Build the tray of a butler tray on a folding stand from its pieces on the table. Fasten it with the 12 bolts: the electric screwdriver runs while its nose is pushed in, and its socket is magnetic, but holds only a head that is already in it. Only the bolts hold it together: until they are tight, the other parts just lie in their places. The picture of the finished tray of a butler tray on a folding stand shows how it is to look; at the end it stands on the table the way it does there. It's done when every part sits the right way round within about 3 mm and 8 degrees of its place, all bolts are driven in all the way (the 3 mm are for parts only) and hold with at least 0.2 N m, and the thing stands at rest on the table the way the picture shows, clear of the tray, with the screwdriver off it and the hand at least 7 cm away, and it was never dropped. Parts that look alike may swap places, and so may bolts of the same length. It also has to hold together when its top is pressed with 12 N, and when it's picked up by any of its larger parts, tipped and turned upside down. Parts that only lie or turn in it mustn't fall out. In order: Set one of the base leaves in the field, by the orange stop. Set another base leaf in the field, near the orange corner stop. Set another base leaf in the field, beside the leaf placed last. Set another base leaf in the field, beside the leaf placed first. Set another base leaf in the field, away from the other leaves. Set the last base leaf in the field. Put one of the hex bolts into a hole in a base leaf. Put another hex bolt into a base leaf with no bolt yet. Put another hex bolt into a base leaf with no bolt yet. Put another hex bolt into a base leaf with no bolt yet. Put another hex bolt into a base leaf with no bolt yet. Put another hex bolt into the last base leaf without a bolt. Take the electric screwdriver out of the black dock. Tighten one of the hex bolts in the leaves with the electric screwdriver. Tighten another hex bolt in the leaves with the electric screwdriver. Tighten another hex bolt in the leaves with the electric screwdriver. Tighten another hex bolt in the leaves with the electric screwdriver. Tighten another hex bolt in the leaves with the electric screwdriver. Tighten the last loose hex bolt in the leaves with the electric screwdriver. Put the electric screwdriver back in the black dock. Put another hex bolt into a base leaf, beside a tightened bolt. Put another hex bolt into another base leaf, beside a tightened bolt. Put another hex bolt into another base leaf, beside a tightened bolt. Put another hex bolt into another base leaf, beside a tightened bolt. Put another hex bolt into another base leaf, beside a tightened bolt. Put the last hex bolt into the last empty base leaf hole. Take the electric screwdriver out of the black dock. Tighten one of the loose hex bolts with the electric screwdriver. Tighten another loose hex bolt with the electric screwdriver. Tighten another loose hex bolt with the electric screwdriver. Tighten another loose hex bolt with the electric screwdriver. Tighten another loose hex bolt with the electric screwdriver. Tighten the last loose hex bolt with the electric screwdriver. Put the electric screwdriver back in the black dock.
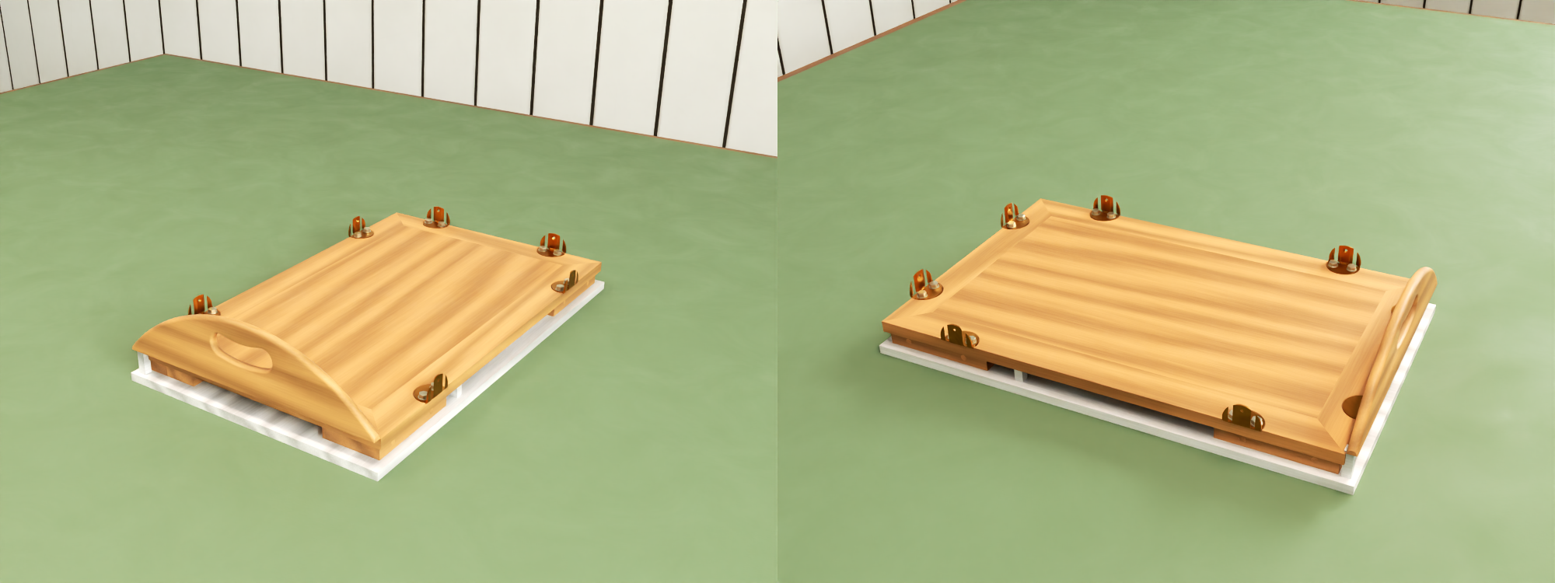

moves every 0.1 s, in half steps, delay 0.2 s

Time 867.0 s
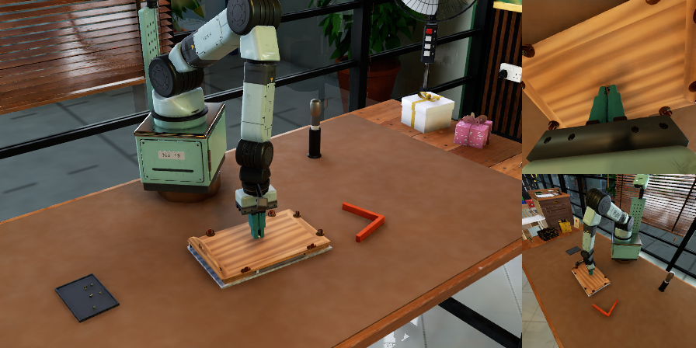C527 R494712576501600500406501465006e495575600

hold
R502502501
hold
hold
hold
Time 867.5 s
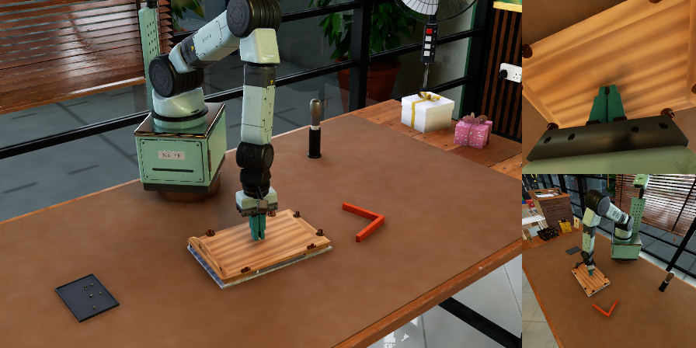C527 R494713577500600500406500465006e495576598

hold
R500500500499500502500
hold
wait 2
R500502500
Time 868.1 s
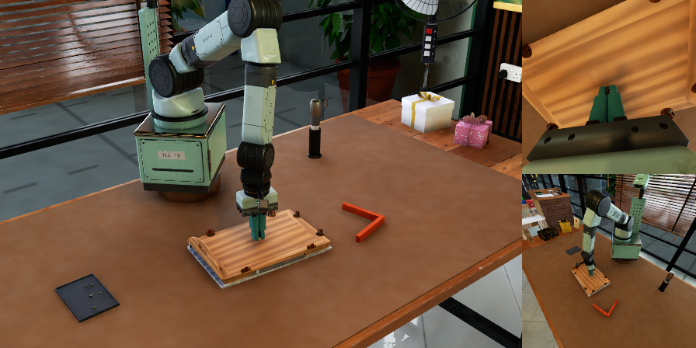C527 R494714577500600500406500465006e495576599

hold
R500504500
hold
R500504500
hold
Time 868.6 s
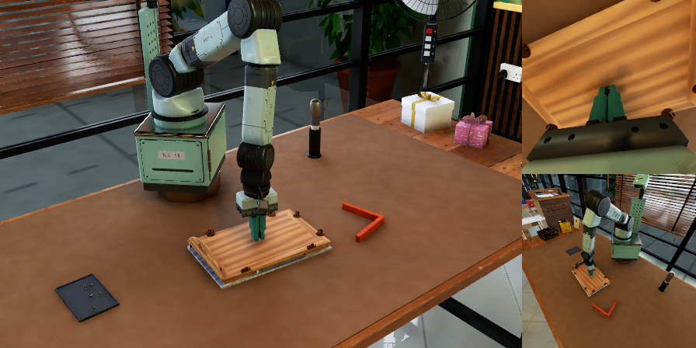C527 R494714577500600500406500465006e495577598

R500504500
hold
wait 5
Re511506505
R500504500500500500515
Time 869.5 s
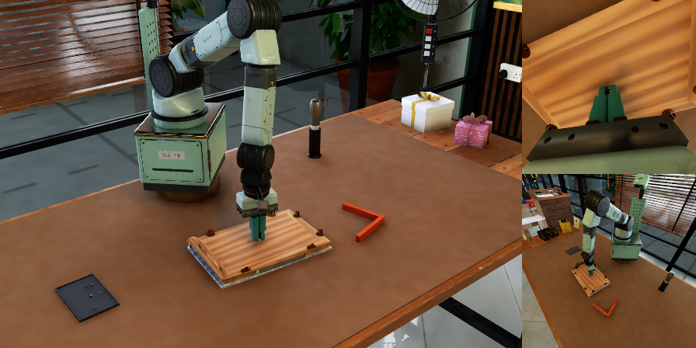C527 R494714577500600499406500465006e495577598

R500504500500500500505
hold
R500500500
hold
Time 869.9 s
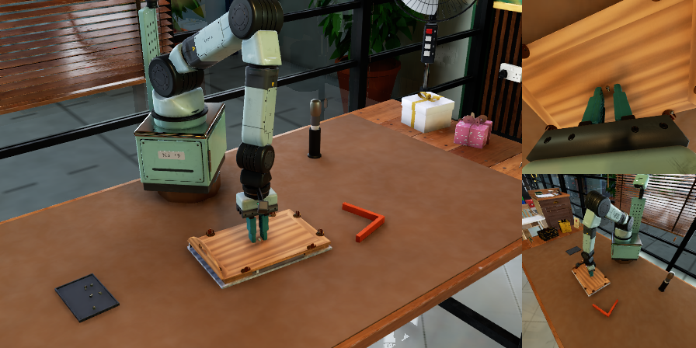C527 R494715577500600499406500465021e496577599

hold
R500500500
hold
hold
R500500500500500500505
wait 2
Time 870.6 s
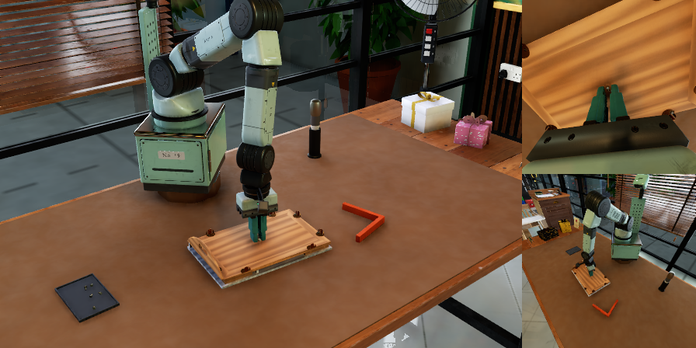C527 R494715577500600500406500465011e496577599

R500500500500500500497
R500500500500500500495
R500498500
R500494500
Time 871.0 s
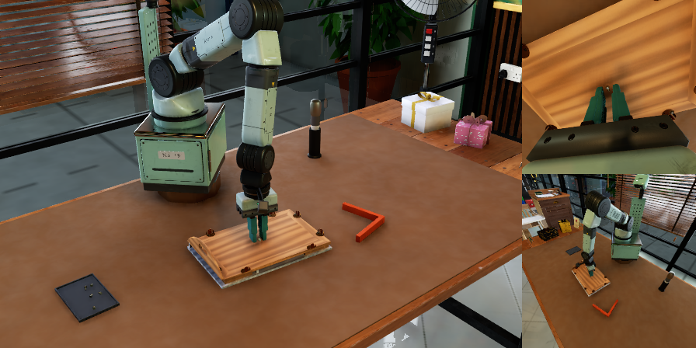C527 R494715577500600500406500465011e496577599

R500488500
R500484500
R501482498506500502500
R501482498512500504500
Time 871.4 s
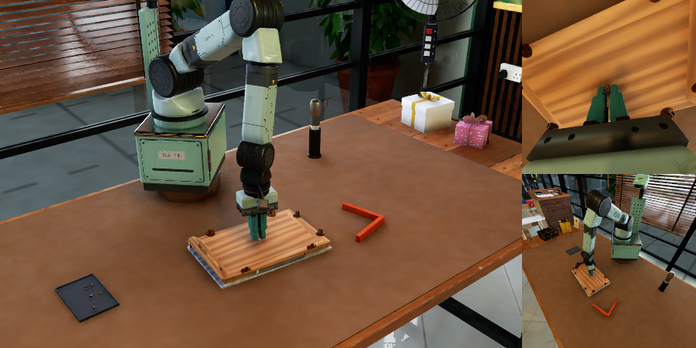C527 R494712577500600500406500465011e497576601

R500484500520500507500
R499484502525500510500
R498486503531500512500
R498486503534500514500
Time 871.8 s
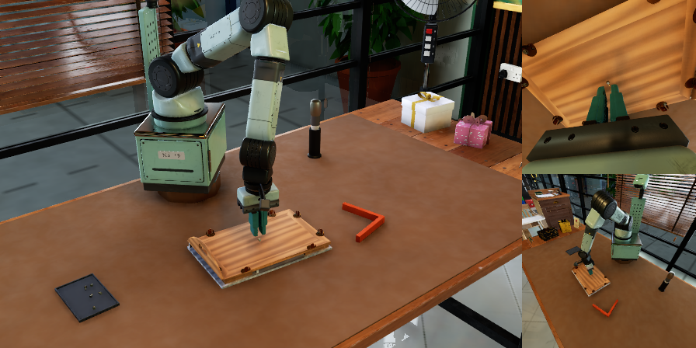C527 R494709577496599512406500465011e504579607

R497488500534500514500
R499488502535500513500
R499488502535500513500
R499488502535500513500
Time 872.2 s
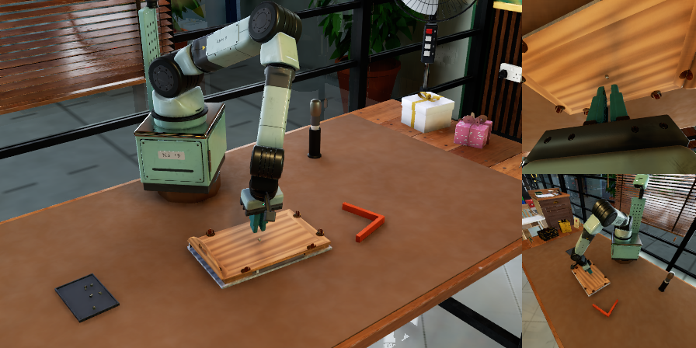C527 R494706577487594533406499465011e507585606

R499488502533500512500
R500488503535500513500
R500486503534500514500
R499486502534500514500
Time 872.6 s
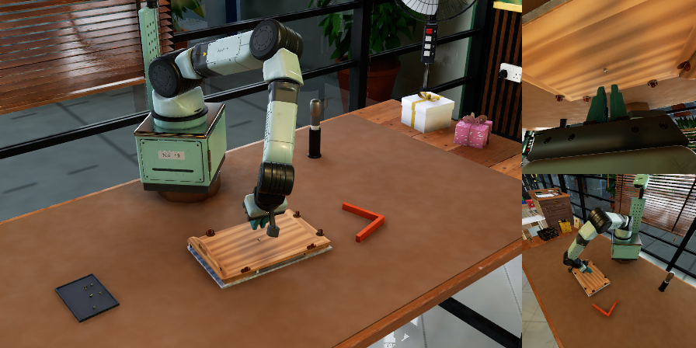C527 R494704577479581555406500465011e508594600

R499486502532500510500
R498488503529500508500
R498490503521500508500
R499496502517500507500
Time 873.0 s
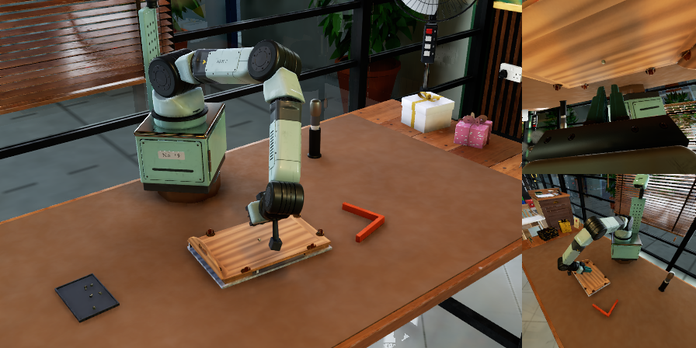C527 R493700578472562573407500464011e506606592

R502504501
R502510501504500501500
R502508501
hold
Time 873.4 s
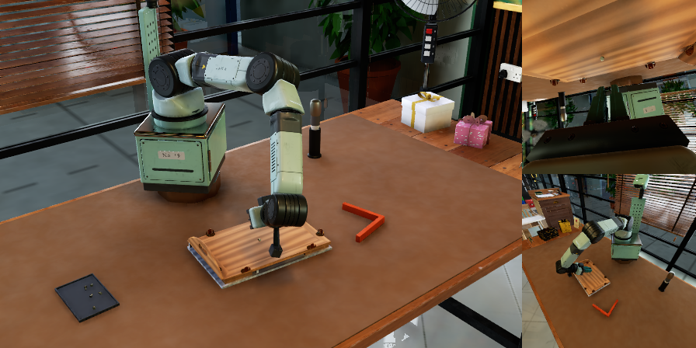C527 R493700578470555578407500464011e505611590

hold
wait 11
R500504500
R500508497
R501510496
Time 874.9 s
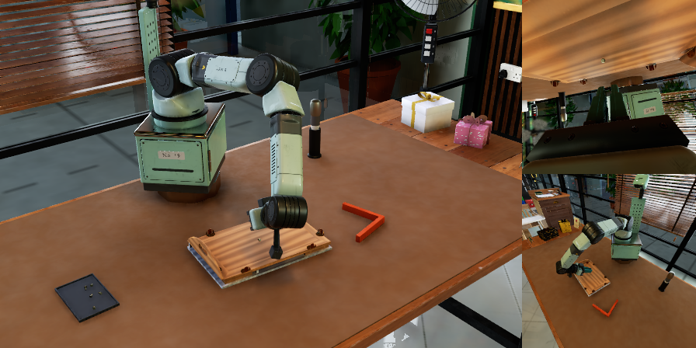C527 R493701578470555578407500464011e505612590

R502510497
R502510497
R501510496
R501512496
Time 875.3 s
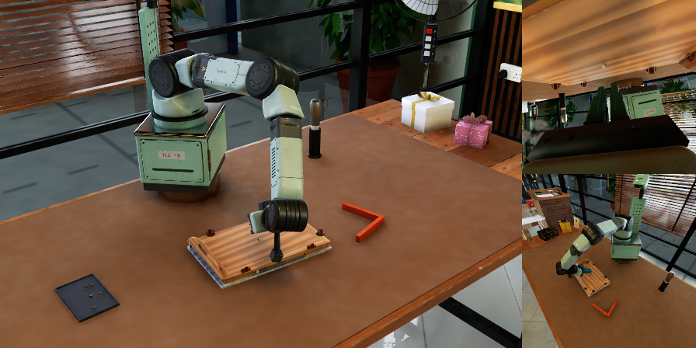C527 R494703577470555578407500464011e505614589

R501512498
R501512498
R501512496
R501510496
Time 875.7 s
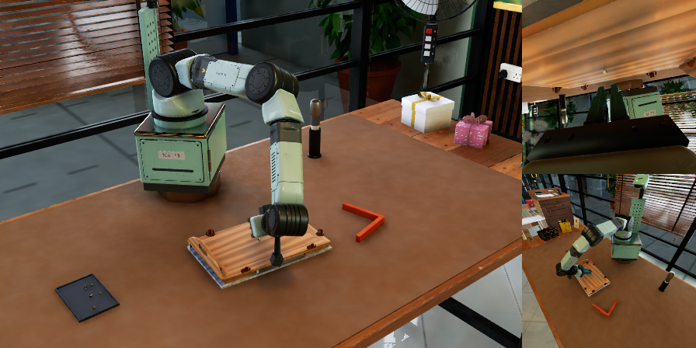C527 R494705577470555578407500464011e504616589

R500510497
R501512498
R501512498
R501512498
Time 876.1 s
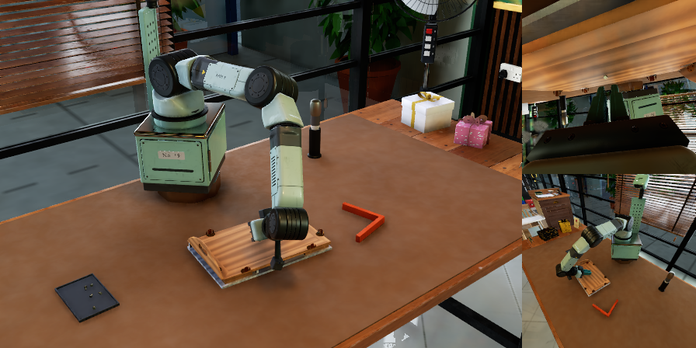C527 R494708576470555578407500464011e504619588

R500510497
R498508499
R500506500
R500504500
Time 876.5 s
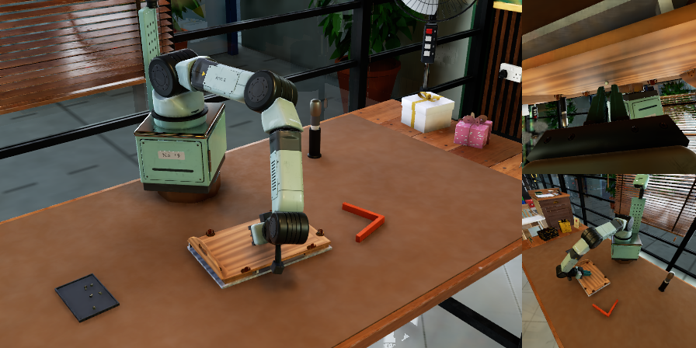C527 R494710576470555578407500464011e504621587

R500502500
R500502500
hold
hold
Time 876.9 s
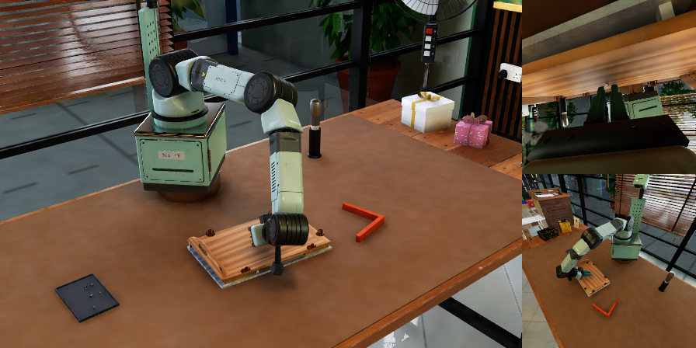C527 R494711576470555578407500464011e504621587

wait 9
R500502500
R502504501
hold
hold
hold
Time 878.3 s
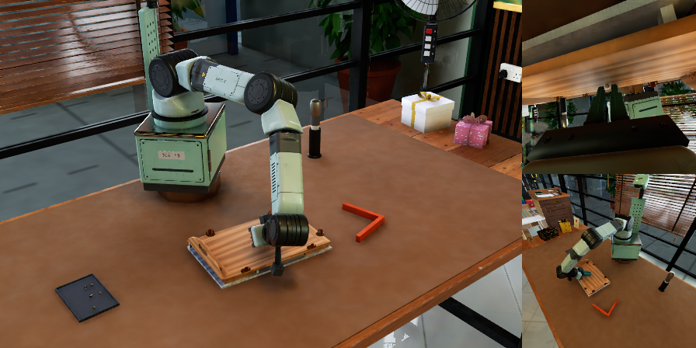C527 R494711576470555578407500464011e504622587

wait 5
R500500500500500500495
hold
hold
R500500500500500500497
hold
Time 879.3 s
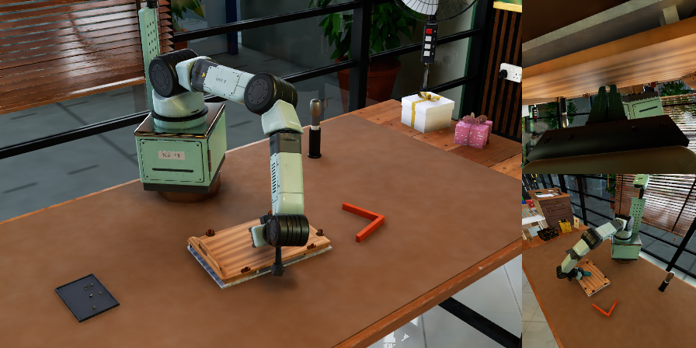C527 R494711576470555578407500464007e504622587

hold
R500500500500500500497
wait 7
R500496500
R500492500
R500488500
R498484499
R494480491496500499500
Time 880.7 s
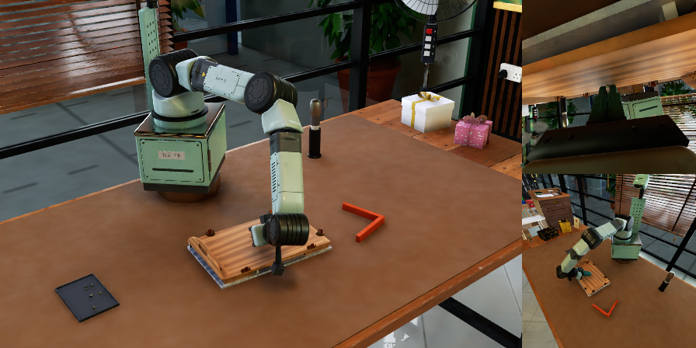C527 R494710576470555578407500464006e504621588

R490482483491498496500
R491488474483498493500
R491496471479496492500
R490498469473496490500
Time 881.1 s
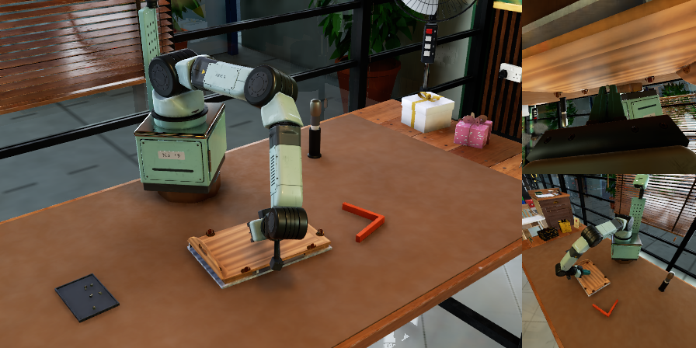C527 R493707573470559575407500463006e504615588

R488500469468496487500
R488500469466496486500
R491500471466494486500
R493500473466494486500
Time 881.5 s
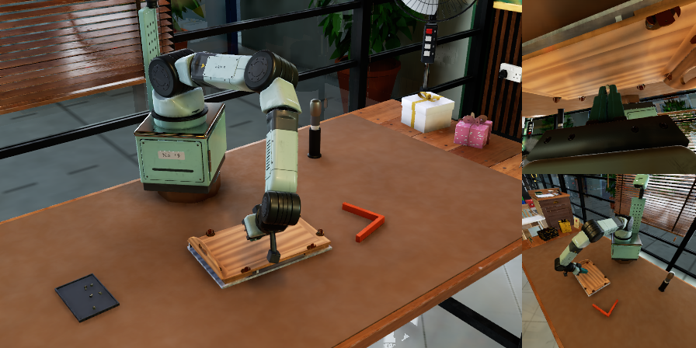C527 R491707568474573563408500462006e504608590

R491502474466496486500
R491502474464496484500
R490500476467494484500
R491500474467494484500
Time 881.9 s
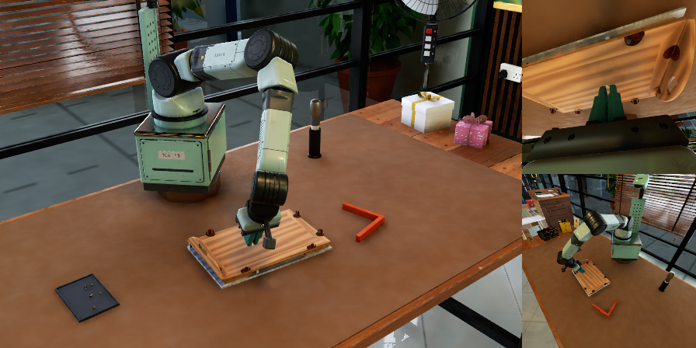C527 R489707561482590540409500458006e504594595

R491502474467496484500
R490500473466496483500
R488500472466496483500e452450488
R488500469468496482500
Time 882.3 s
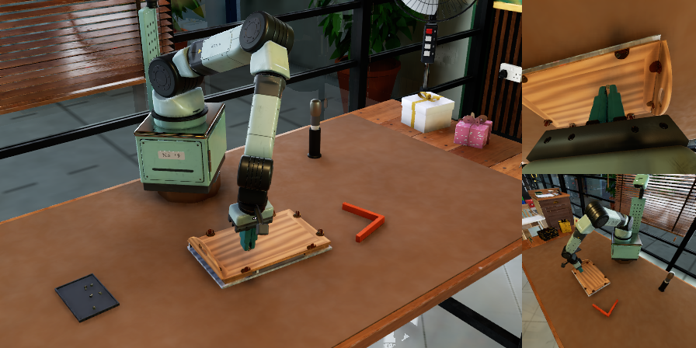C527 R487707556492598516411500455006e500585597

R487500466470496484500
R487500466475496487500
R488500469478498489500
R491506474486498492500
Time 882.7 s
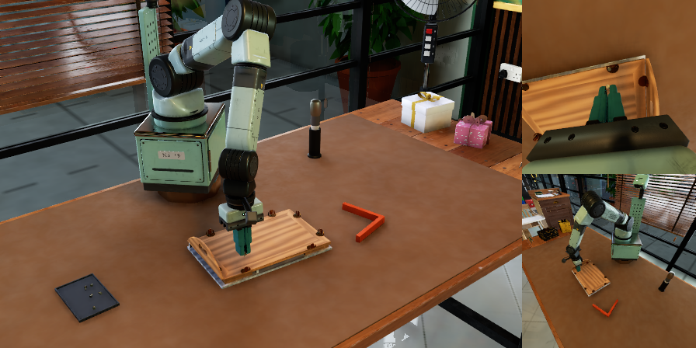C527 R485707550502600497412500453006e490578592

R494514484
R500518490
R501514496498500499500
hold
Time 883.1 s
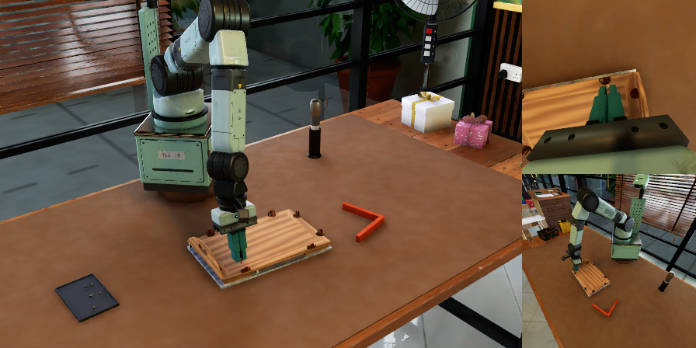C527 R483709545508599486413500451006e478576586

R500502500
hold
hold
hold
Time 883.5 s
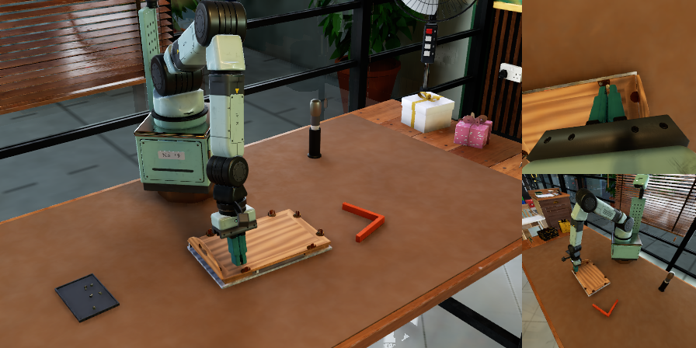C527 R483711544508599485413500451006e476577584

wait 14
R501502498501500498500
R502506497
R502508497504498498500
R501508498
R501506498501498498500
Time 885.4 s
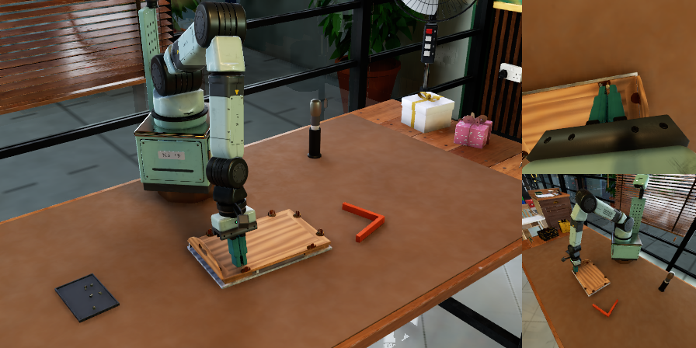C527 R483712544509599487413502451006e476578583

R501504498502498497500
R501504498
hold
hold
